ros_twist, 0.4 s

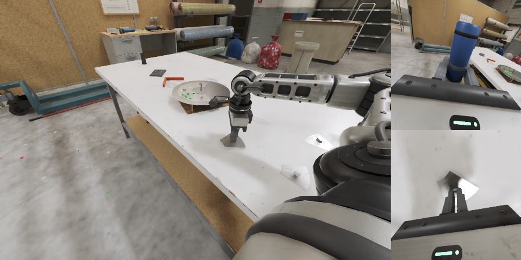R 348 -442 22, 0 0 -100, 71 -71 0, 7. L 508 213 267, 94 -34 -1, -34 -94 1, 34. Base. Head -40 38. Camera 106 -55 397, 60 -51 -62, -64 -77 0

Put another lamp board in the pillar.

right_twist: {linear: {x: -0.001, y: -0.006, z: 0.134}, angular: {x: 0.00, y: 0.00, z: -0.54}}
right_gripper: {position: 0.000}
left_twist: {linear: {x: 0.000, y: 0.000, z: 0.000}, angular: {x: 0.00, y: 0.00, z: 0.00}}
left_gripper: {position: 0.000}
cmd_vel: {linear: {x: 0.000, y: 0.000}, angular: {z: 0.000}}
head: {pan: 0.00, tilt: 0.00}
